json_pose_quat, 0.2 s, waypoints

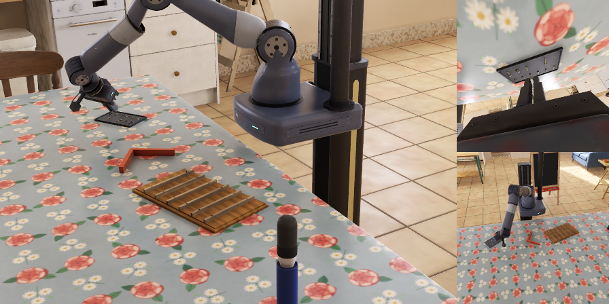R 459 -364 57, -52 -43 -74, 58 -81 7, 6. Base. Camera 1001 1652 773, -39 -83 -40, -90 44 -3
{"arm": {"position": [0.459, -0.364, 0.057], "rotation": [0.138, 0.893, 0.272, -0.331], "gripper": 0.006}, "base": [0.000, 0.000, 0.000]}

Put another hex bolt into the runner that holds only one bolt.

{"arm": {"position": [0.464, -0.323, 0.065], "rotation": [0.176, 0.905, 0.212, -0.324], "gripper": 0.000}}
